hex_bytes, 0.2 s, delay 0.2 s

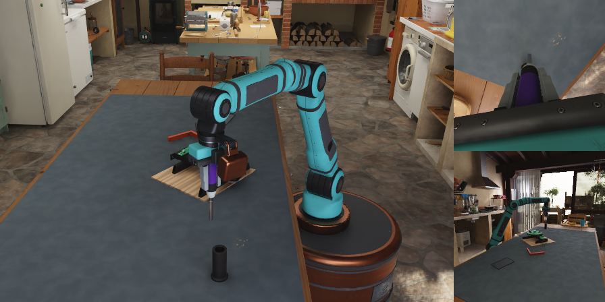R -36 605 1075, 0 100 0, 81 0 59, 29. Base. Camera 846, 0 43 90, 100 -1 0

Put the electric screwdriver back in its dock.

6DE792867800800800FF4800800800
